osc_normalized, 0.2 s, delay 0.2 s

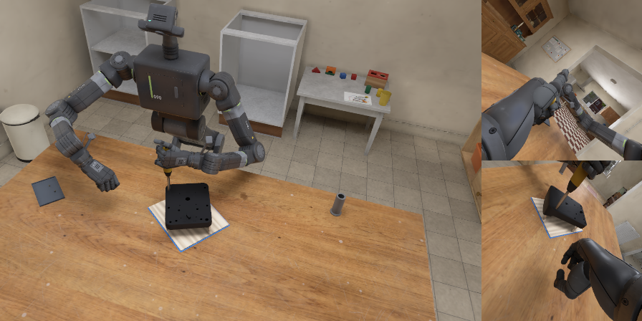R 478 -77 103, 0 0 -100, -1 100 0, 4, tips 18 34 107, 18 61 108, 6 43 74, -10 41 66, -21 39 59. L 363 82 283, -32 -94 12, -94 29 -20, 0, tips 67 -94 79, 21 -34 67, 6 -30 60, -11 -26 55, -29 -43 71. Base. Camera 1317 625 1126, -75 -17 -65, -27 96 7

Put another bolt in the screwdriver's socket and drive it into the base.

[0.000, 0.000, 0.000, 0.000, 0.000, 0.000, 0.93, 0.000, 0.000, 0.000, 0.000, 0.000, 0.000, 0.000, 0.000, 0.000, 0.000, 0.000, 0.000, 0.000, 0.000, 0.000, 0.002, -0.003, -0.001, 0.000, 0.000, 0.000, 0.99, 0.000, 0.000, 0.000, 0.000, 0.000, 0.000, 0.000, 0.000, 0.000, 0.000, 0.000, 0.000, 0.000, 0.000, 0.000, 0.000, 0.000, 0.000]
